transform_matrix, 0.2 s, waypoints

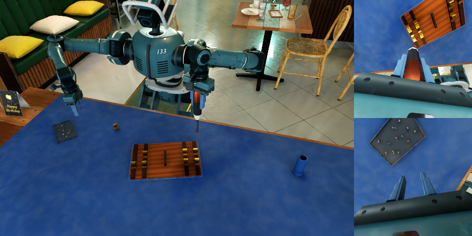R 399 -298 866, 0 1 -100, -93 -38 0, 36. L 409 320 1046, 0 0 -100, -34 -94 0, 30. Base. Camera 1201 519 1663, -72 -26 -64, -32 95 -3
right matrix: 0.376 -0.927 -0.005 0.399 -0.927 -0.376 0.008 -0.298 -0.009 0.002 -1.000 0.866; gripper: 0.036
left matrix: 0.940 -0.342 0.000 0.409 -0.342 -0.940 -0.004 0.320 0.001 0.003 -1.000 1.046; gripper: 0.030
base: 0.000 0.000 0.000

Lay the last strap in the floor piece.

right matrix: 0.431 -0.898 -0.088 0.399 -0.899 -0.436 0.045 -0.279 -0.078 0.060 -0.995 0.862; gripper: 0.055
left matrix: 0.940 -0.342 0.000 0.409 -0.342 -0.940 -0.004 0.320 0.001 0.003 -1.000 1.048; gripper: 0.000
